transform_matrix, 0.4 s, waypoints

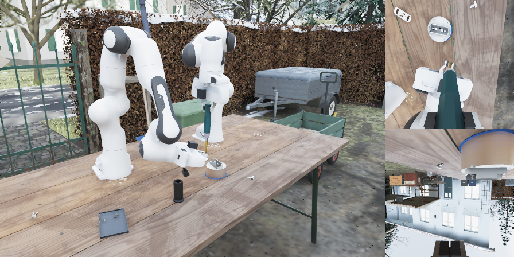R 447 -136 910, 37 90 -24, -92 38 0, 2. L 457 -119 1122, -3 -4 -100, 99 -11 -2, 28. Camera 1232 -954 1387, -69 66 -30, 69 72 0
right matrix: -0.093 -0.924 0.370 0.447 -0.218 0.381 0.898 -0.136 -0.972 0.003 -0.237 0.910; gripper: 0.002
left matrix: 0.106 0.994 -0.028 0.457 0.994 -0.107 -0.037 -0.119 -0.039 -0.024 -0.999 1.122; gripper: 0.028

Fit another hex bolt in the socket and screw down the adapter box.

right matrix: -0.092 -0.925 0.369 0.447 -0.218 0.381 0.899 -0.136 -0.972 0.002 -0.237 0.908; gripper: 0.017
left matrix: 0.106 0.994 -0.026 0.457 0.994 -0.107 -0.036 -0.119 -0.039 -0.022 -0.999 1.123; gripper: 0.000
